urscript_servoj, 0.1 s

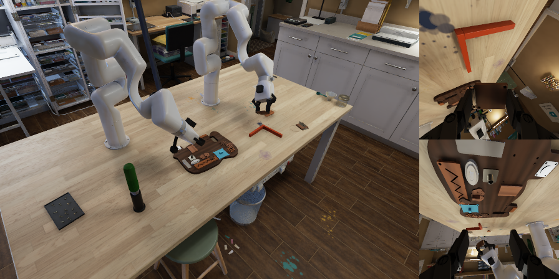R joints 17 0 0 141 60 47 62, 428 -95 135, -5 65 -76, -100 -2 5, 67. L joints -8 -8 -9 152 76 44 10, 469 338 137, 48 -57 -67, 86 16 49, 55. Camera 1099 -630 826, -57 53 -63, 66 75 2
servoj([0.3040, -0.0079, 0.0030, 2.4552, 1.0487, 0.8267, 1.0897]) # right
rq_move(63) # right
servoj([-0.1457, -0.1440, -0.1639, 2.6443, 1.3183, 0.7661, 0.1819]) # left
rq_move(97) # left

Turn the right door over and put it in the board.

servoj([0.2469, -0.0082, -0.0526, 2.4792, 1.1832, 0.9796, 1.2372]) # right
servoj([-0.1072, -0.1255, -0.1451, 2.6401, 1.3918, 0.8870, 0.2364]) # left
rq_move(128) # left
